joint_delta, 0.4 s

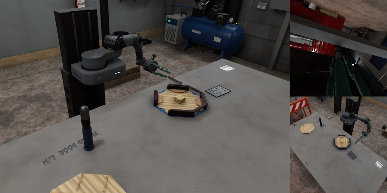R joints -95 -19 93 67 -109 122 -120, 185 519 21, 100 0 1, 1 50 -87, 34. Torso joints 657. Base. Camera 1183 -595 715, -63 58 -52, 66 75 4

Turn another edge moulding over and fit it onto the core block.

R503502517486498491508500
